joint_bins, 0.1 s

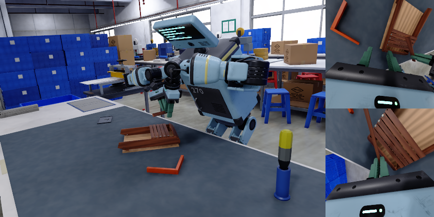R joints 113 28 -77 119 -90 78 62, 405 -1 160, -1 39 -92, 46 -82 -35, 5. L joints 132 46 -91 101 109 -81 30, 517 176 213, 0 -30 -95, -43 -86 27, 42. Torso joints 355. Base. Camera 1129 1002 513, -56 -79 -27, -80 59 -8

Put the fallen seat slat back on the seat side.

119 139 137 123 135 115 130 0 122 126 134 127 127 131 97 97 128 128 128 128
